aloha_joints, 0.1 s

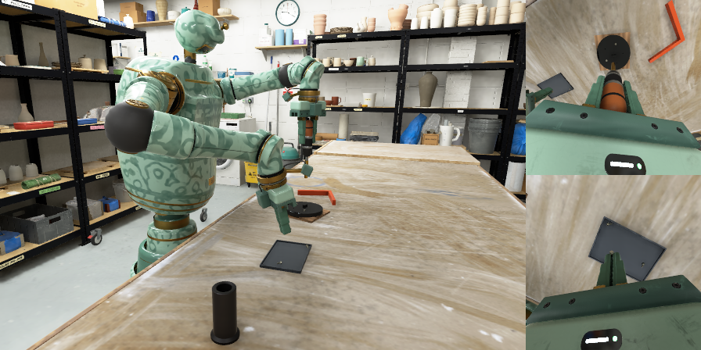R joints 71 72 -79 120 91 -75 -140, 446 -302 67, 21 17 -96, 52 -85 -4, 2. L joints 115 12 -95 91 138 -106 66, 477 2 249, 0 0 -100, 71 71 0, 32. Torso joints 267. Base. Camera 535 -1092 385, -18 96 -23, 98 18 0
[2.011, 0.209, -1.662, 1.582, 2.410, -1.854, 1.158, 0.29, 1.234, 1.262, -1.380, 2.099, 1.589, -1.308, -2.450, 0.02, 0.267, 0.000, 0.000, 0.000]

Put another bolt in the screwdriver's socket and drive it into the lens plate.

[2.013, 0.209, -1.662, 1.581, 2.412, -1.855, 1.158, 0.20, 1.168, 1.332, -1.324, 2.231, 1.396, -1.022, -2.477, 0.00, 0.267, 0.000, 0.000, 0.000]
